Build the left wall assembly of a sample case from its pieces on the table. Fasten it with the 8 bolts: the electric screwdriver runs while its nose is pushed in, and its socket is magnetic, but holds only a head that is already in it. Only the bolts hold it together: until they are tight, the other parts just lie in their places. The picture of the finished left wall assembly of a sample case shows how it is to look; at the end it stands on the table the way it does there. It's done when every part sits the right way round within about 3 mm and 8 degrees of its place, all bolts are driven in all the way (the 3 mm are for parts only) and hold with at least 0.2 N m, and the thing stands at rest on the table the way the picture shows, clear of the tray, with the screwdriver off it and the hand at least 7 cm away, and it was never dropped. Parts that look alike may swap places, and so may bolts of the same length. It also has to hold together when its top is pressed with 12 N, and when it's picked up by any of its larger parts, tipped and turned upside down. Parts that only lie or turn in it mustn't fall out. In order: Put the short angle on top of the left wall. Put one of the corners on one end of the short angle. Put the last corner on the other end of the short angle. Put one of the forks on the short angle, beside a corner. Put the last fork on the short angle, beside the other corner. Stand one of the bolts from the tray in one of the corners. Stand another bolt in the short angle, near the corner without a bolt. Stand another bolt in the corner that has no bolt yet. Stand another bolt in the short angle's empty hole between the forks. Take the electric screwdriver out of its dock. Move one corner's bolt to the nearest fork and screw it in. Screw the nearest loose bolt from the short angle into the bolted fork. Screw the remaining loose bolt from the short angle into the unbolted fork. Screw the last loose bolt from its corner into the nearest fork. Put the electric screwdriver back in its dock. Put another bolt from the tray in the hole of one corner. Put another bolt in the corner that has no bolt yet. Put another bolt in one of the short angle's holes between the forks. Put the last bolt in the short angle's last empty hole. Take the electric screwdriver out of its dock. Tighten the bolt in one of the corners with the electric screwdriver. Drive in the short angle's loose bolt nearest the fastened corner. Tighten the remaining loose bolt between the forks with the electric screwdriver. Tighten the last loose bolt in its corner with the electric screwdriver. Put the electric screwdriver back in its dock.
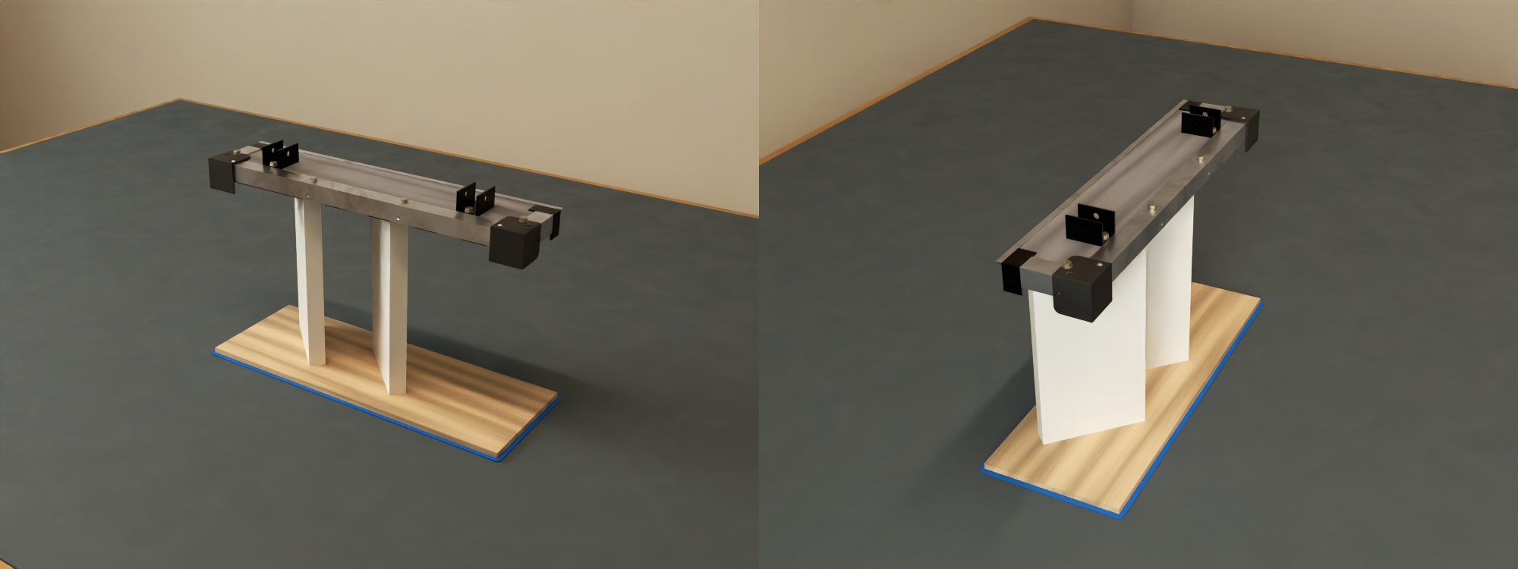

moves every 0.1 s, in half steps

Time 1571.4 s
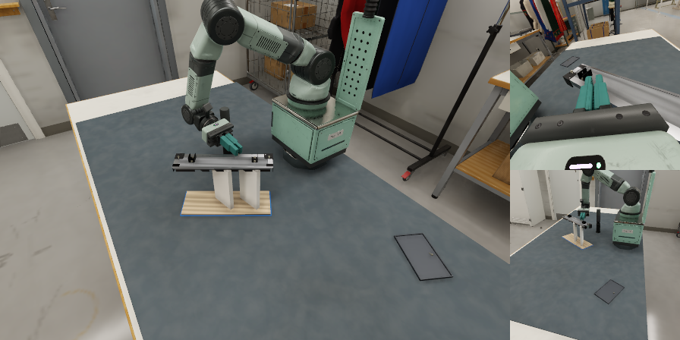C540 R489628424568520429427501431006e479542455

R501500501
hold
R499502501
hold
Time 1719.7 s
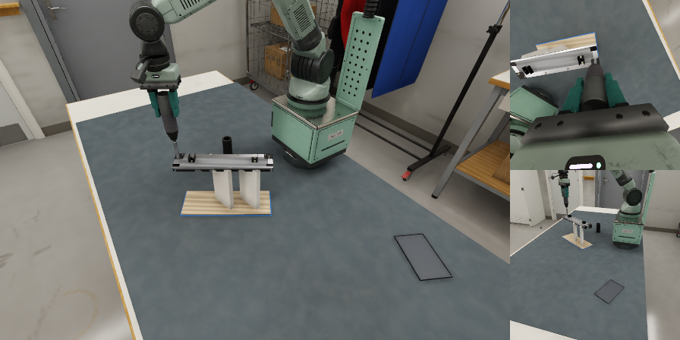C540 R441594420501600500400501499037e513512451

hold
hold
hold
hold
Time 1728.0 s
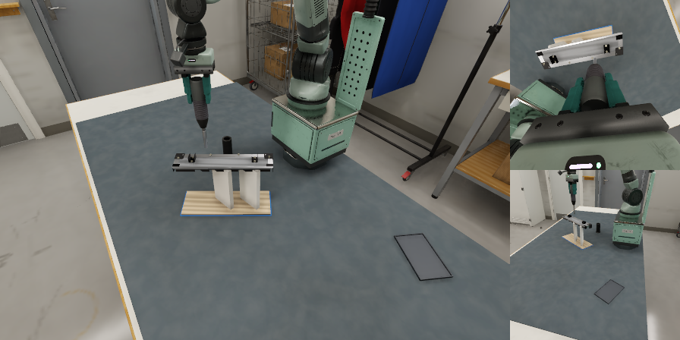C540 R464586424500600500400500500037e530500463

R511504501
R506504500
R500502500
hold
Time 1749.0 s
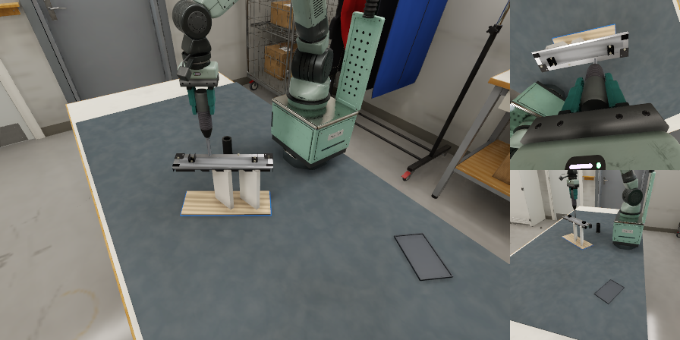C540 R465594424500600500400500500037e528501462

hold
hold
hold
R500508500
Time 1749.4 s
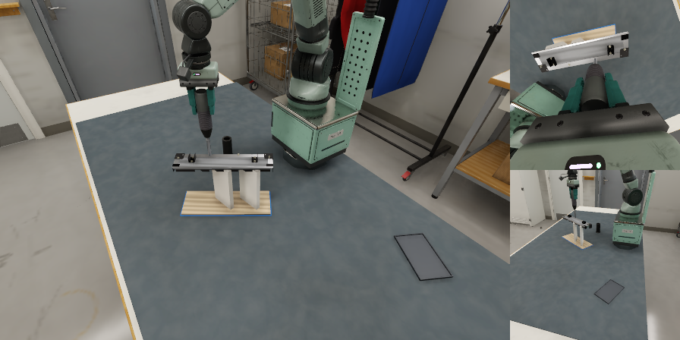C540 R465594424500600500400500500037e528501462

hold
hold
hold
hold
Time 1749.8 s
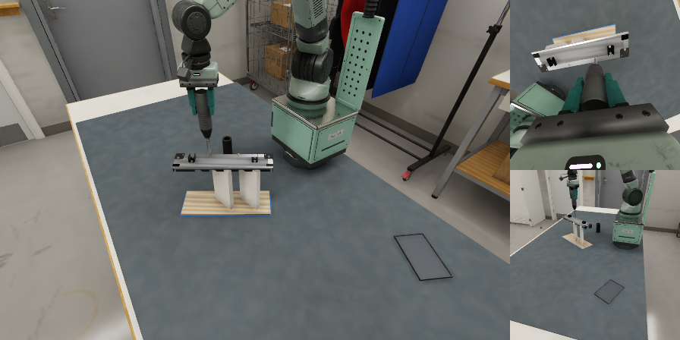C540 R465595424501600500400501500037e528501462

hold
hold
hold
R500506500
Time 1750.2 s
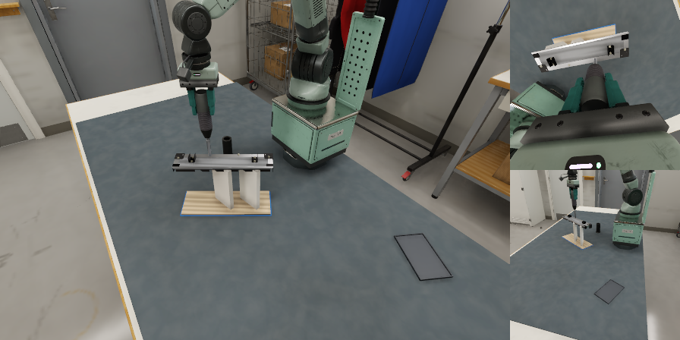C540 R465595424501600500400501500037e528501462

hold
hold
hold
hold
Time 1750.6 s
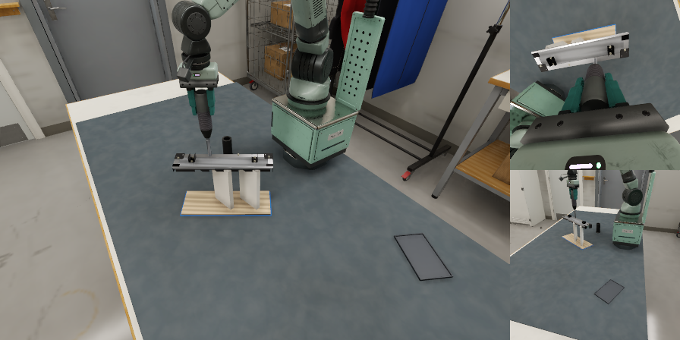C540 R465595424501600500400501499037e528501462

hold
hold
hold
hold
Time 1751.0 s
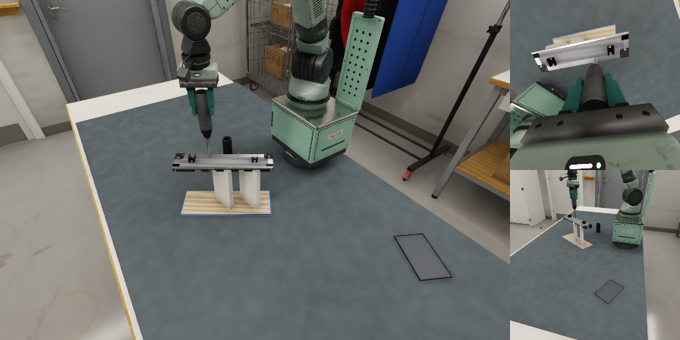C540 R465595424501600500400501500037e528501462

hold
hold
hold
hold
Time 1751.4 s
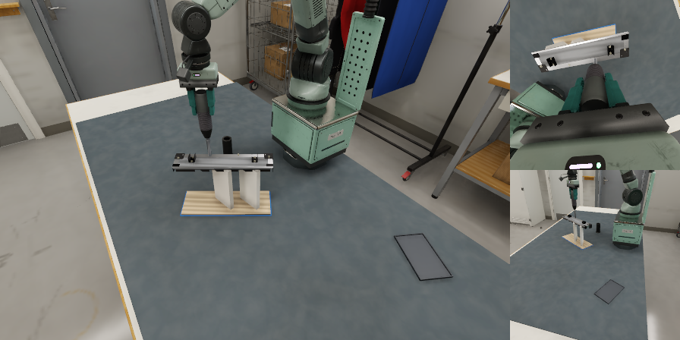C540 R465595424501600500400501500037e528501462

hold
hold
hold
hold
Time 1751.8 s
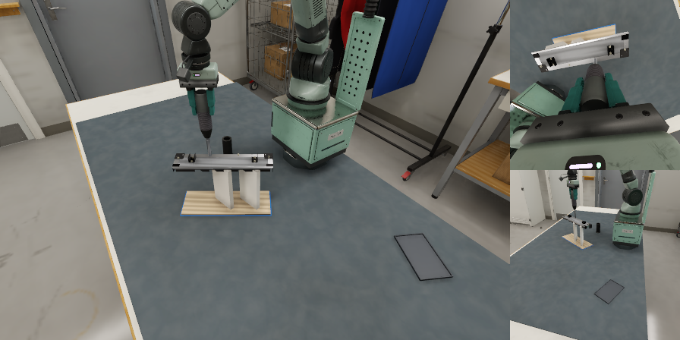C540 R465595424501600500400501500037e528501462

hold
hold
hold
hold
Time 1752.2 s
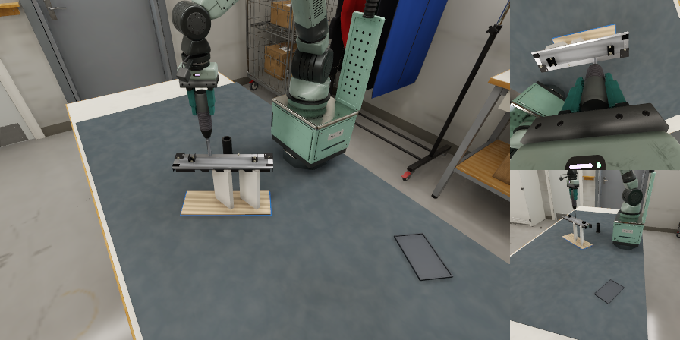C540 R465595424501600500400501500037e528501462

hold
hold
hold
hold
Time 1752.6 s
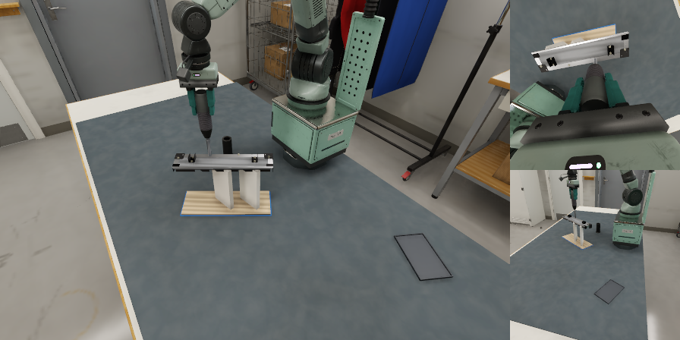C540 R465595424501600500400501500037e528501462

hold
hold
hold
hold
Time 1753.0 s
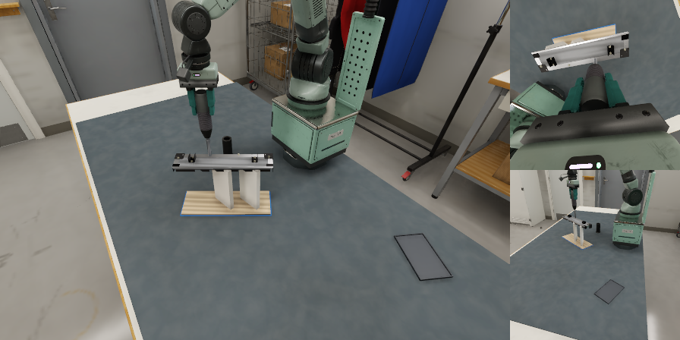C540 R465595424501600500400501500037e528501462

hold
hold
hold
hold
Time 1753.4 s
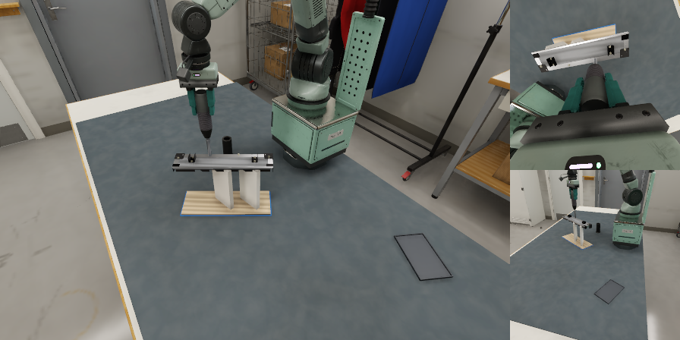C540 R465595424501600500400501500037e528501462

hold
hold
hold
hold
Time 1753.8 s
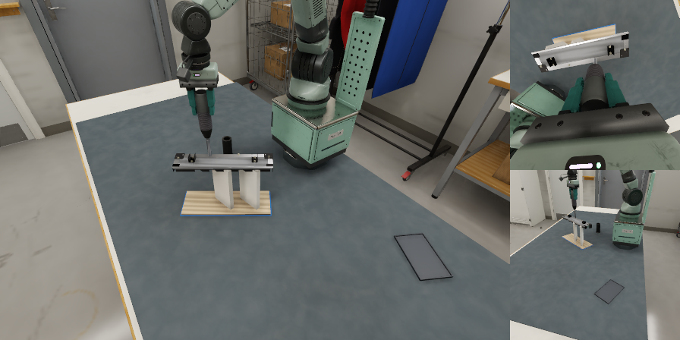C540 R465595424501600500400501500037e528501462

hold
hold
hold
hold
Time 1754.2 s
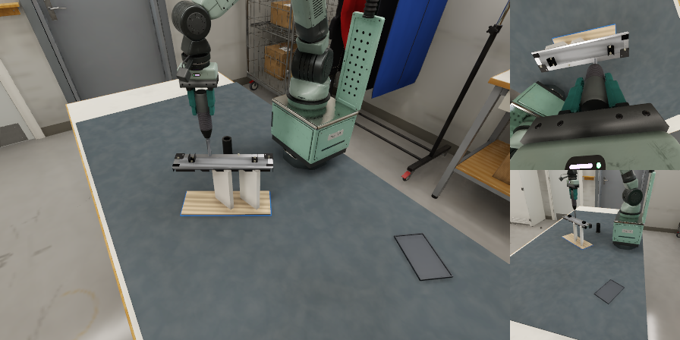C540 R465595424501600500400501500037e528501462

hold
hold
hold
hold
hold
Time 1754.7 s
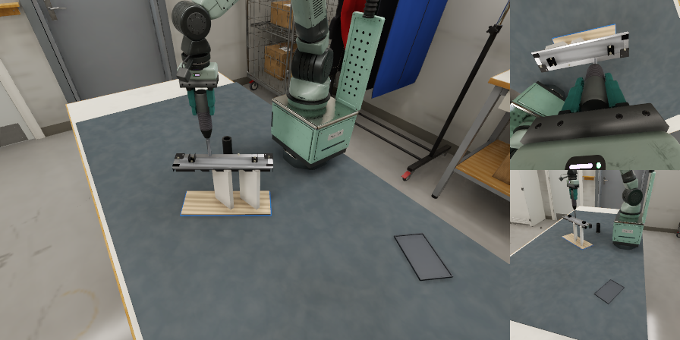C540 R465595424501600500400501500037e528501462

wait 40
R501504501
R500496500
R500484500
R501468501
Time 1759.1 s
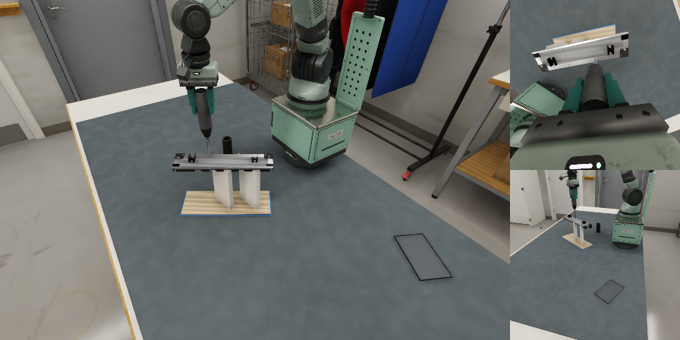C540 R465594424501600500400501500037e528501462

R510454502
R536458498
R561472496
R577486498
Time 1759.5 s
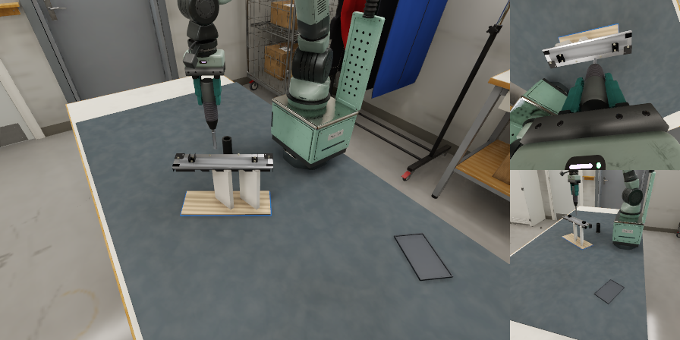C540 R472586424501600500400501500037e534498468

R577492498
R564496499
R547498498
R531500502
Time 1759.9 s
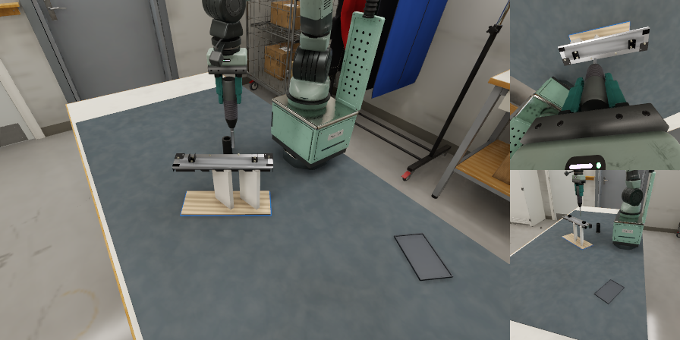C540 R485586424500600500400500500037e540495475

R520504501
R508504500
R503504500
hold
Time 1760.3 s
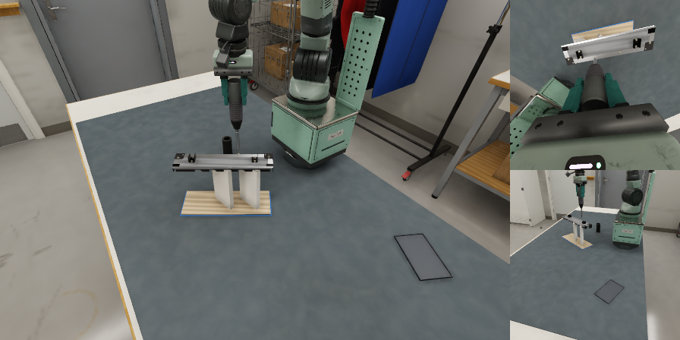C540 R488587424501600500400501500037e540495476

hold
R500498500
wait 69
R500502500
R501510501
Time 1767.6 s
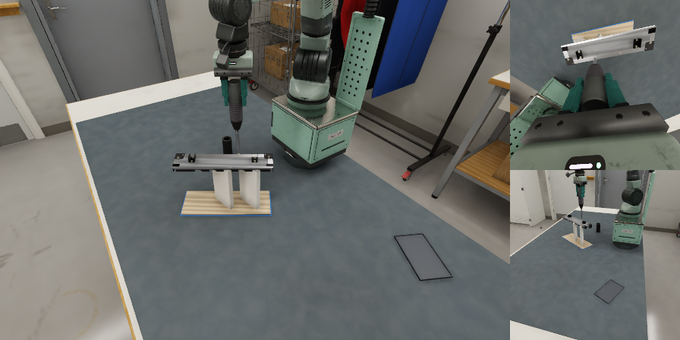C540 R488588424501600500400501500037e540495476

R501516501
R501516501
R500514503
R500510503
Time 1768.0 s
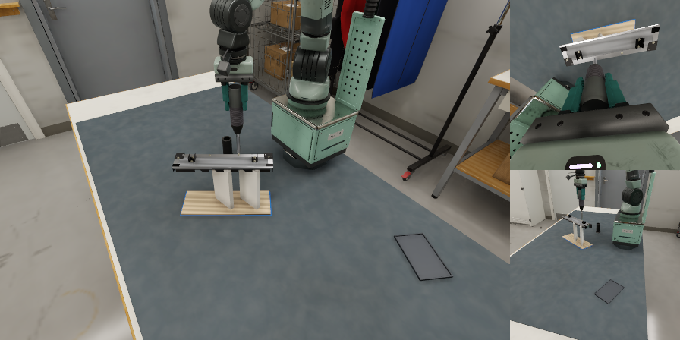C540 R488592425501600500400501500037e540495475

hold
R500500500
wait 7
R500498500
R500500500
hold
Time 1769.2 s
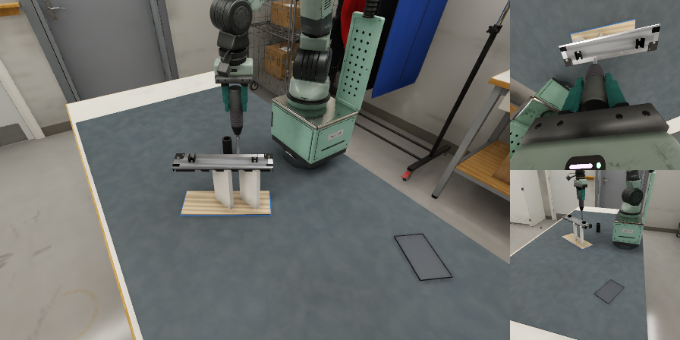C540 R488592425501600500400501500037e540495474

R500500500
R500500500
hold
R501500499
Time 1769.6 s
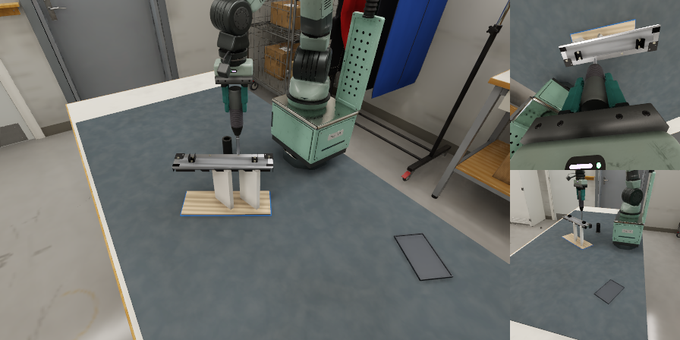C540 R488592424501600500400501500037e540495474

hold
R500498497
R497498497
hold
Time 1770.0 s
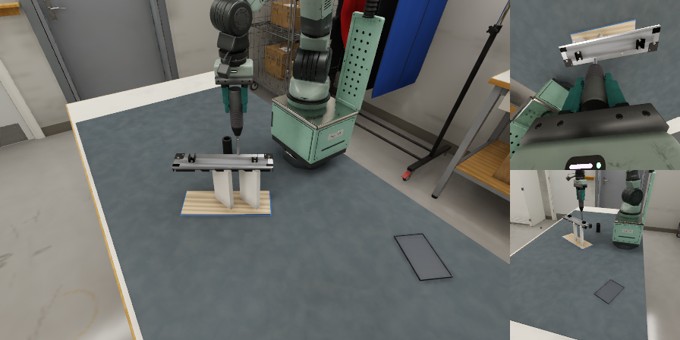C540 R488593424501600500400501500037e539495474

R496498498
R497498500
R496498501
R497498503
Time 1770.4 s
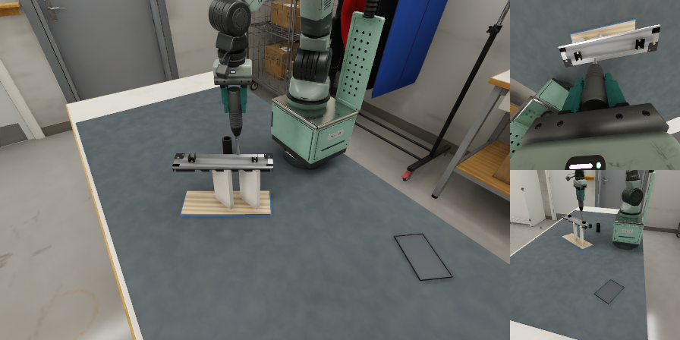C540 R487593424501600500400501500037e539496473

R498498504
hold
R503500503
hold
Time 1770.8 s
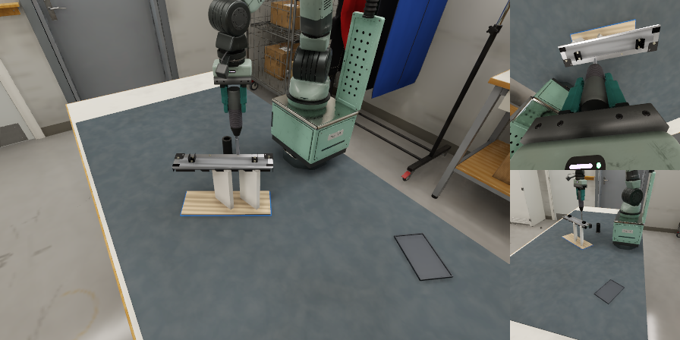C540 R487593425501600500400501500037e539495474

R504500502
hold
R503500500
R499500499
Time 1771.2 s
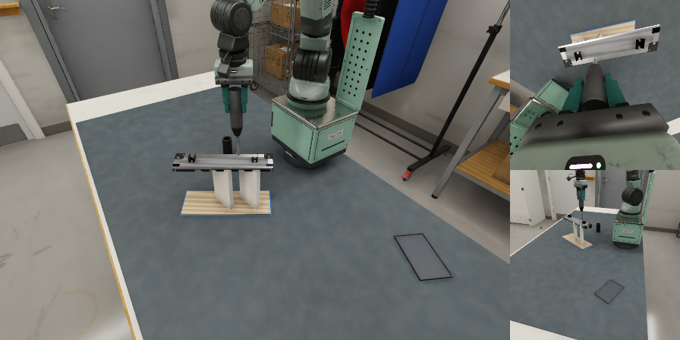C540 R488593425500600499400500500037e540495475

hold
hold
R500498500
hold
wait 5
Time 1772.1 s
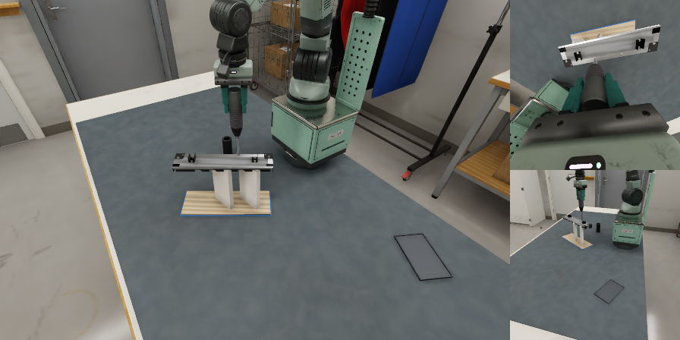C540 R487593424501600500400501500037e539495474

Re491500505
hold
hold
hold
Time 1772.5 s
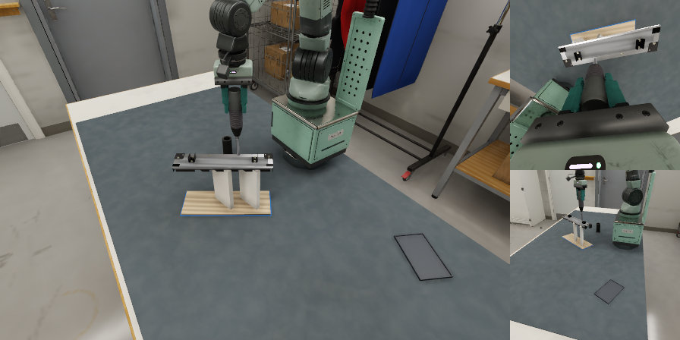C540 R487593424501600500400501500037e538495475

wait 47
R500500500
R500502500503500500500
R500506500
R500508503
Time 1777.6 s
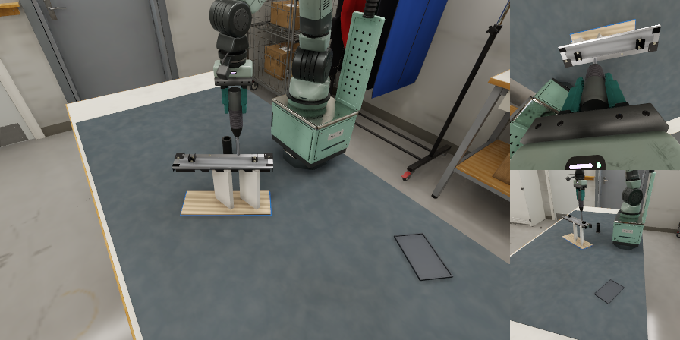C540 R487593424501600500400501500037e538495474

R500508503
R500508503
hold
R501508501
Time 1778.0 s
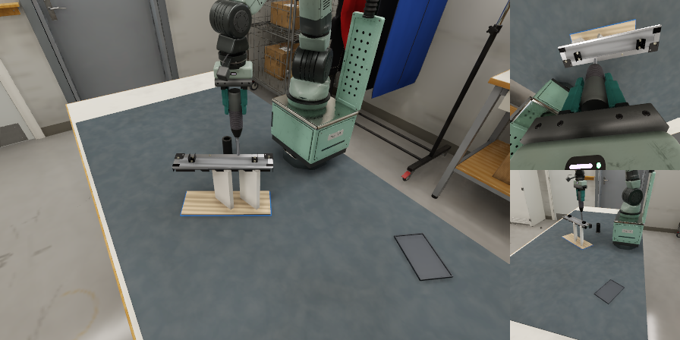C540 R487594424501600500400501500037e538496474

R501508501
hold
hold
hold
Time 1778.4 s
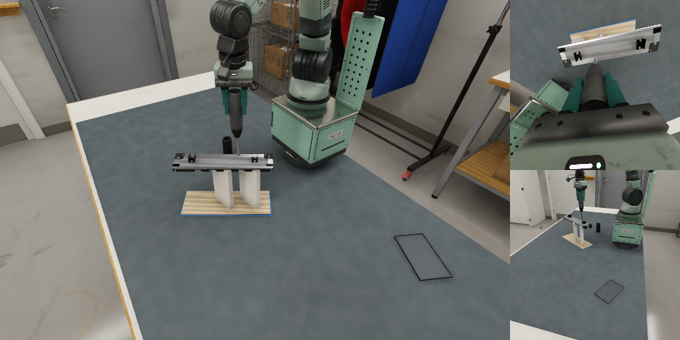C540 R488594424501600500400501500037e538496474

R500508503
R500508503501500499500
hold
R501508501
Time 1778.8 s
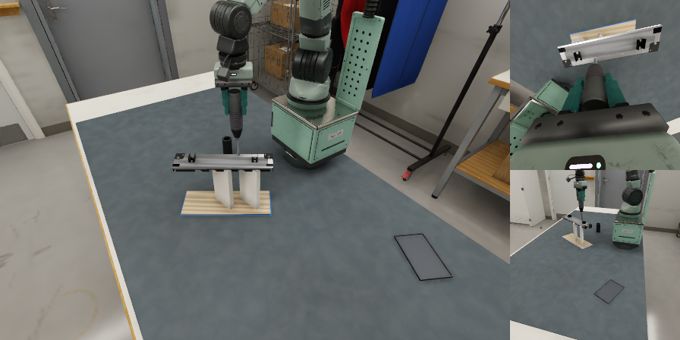C540 R487594424501600500400501499037e538496474

hold
R501508501
hold
hold
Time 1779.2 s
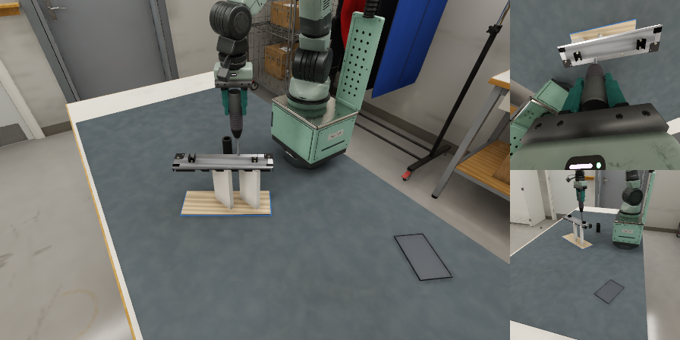C540 R487595424501600500400501499037e538496474

R501508501
hold
R500508500
hold
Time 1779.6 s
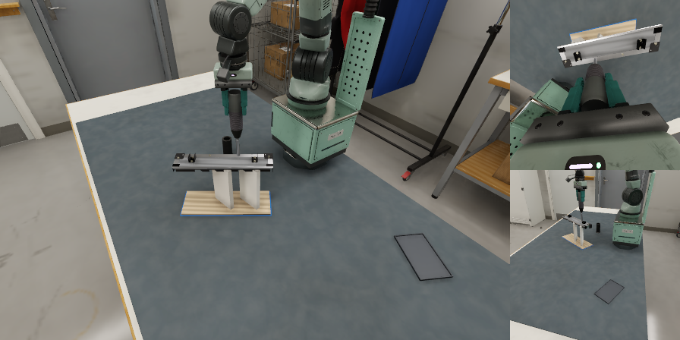C540 R487595424501600501400501499037e538496473

hold
R501506501
hold
hold
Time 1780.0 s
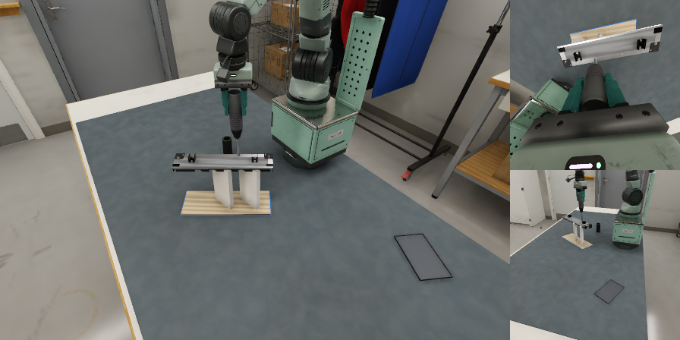C540 R487595424501600501400501500037e538496473

hold
hold
hold
hold
